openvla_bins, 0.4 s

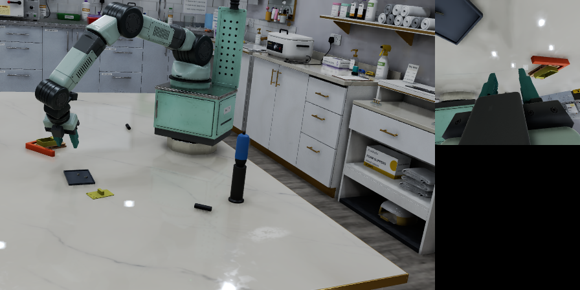R -490 -10 1672, -3 62 79, -99 -12 6, 44. Camera 598, 10 -95 -29

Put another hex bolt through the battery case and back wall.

155 151 92 191 51 113 118
